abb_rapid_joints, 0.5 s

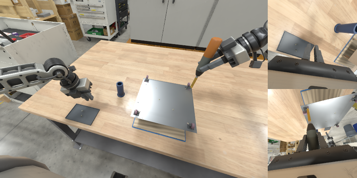R joints 70 31 -45 64 98 -95 -63, 559 -149 256, -3 68 -73, -100 -4 0, 34. L joints 34 79 -48 117 -105 66 54, 391 330 89, 22 -15 -96, 29 -93 21, 13. Torso joints 396. Base. Head 16 46. Camera 118 22 510, 67 19 -72, 27 -96 0
T_ROB_R: MoveAbsJ [70.4,31.3,-44.9,63.7,98.3,-94.5,-63.1], vmax, fine, tool0;
T_ROB_R: g_MoveTo 34.2;
T_ROB_L: MoveAbsJ [33.7,78.6,-48.4,116.7,-105.3,66.2,53.6], vmax, fine, tool0;
T_ROB_L: g_MoveTo 13.2;
Set_torso [396.2];
Set_base [0.0,0.0,0.0];
Set_head [15.6,45.9];

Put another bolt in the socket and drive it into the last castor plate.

T_ROB_R: MoveAbsJ [70.4,31.3,-44.8,63.8,98.4,-94.6,-63.0], vmax, fine, tool0;
T_ROB_R: g_MoveTo 0.0;
T_ROB_L: MoveAbsJ [30.3,80.8,-51.1,119.9,-108.1,73.6,70.9], vmax, fine, tool0;
Set_base [0.1,0.1,0.0];
Set_head [15.8,45.9];
